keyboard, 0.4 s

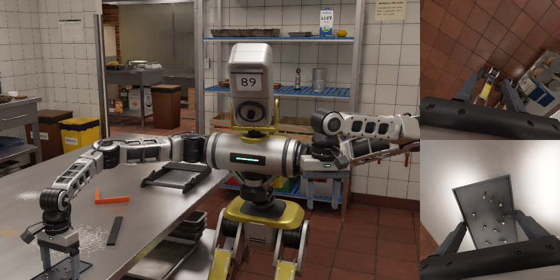R -420 638 1076, 0 100 0, -89 0 46, 98. L 280 416 1009, 1 100 0, -100 1 3, 50. Base. Camera 653, 0 24 97, 100 1 0

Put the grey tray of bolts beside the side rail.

R> r9 x8
